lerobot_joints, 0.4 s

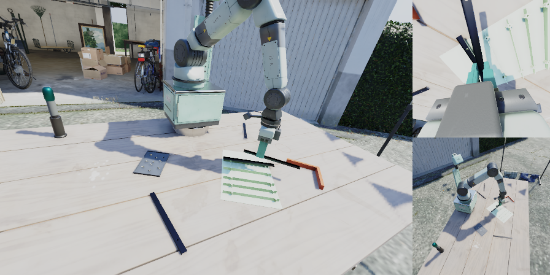R joints -17 49 4 111 -9 21 -13, 418 125 77, -1 0 -100, 66 -75 -1, 13. Camera 861 -373 451, -77 43 -47, 43 90 11
{"j1.pos": -16.7, "j2.pos": 49.0, "j3.pos": 4.4, "j4.pos": 110.9, "j5.pos": -8.6, "j6.pos": 20.8, "j7.pos": -13.4, "grip.pos": 14}

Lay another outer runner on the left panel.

{"j1.pos": -3.0, "j2.pos": 52.8, "j3.pos": 7.7, "j4.pos": 102.5, "j5.pos": -13.9, "j6.pos": 25.8, "j7.pos": -27.9, "grip.pos": 10}
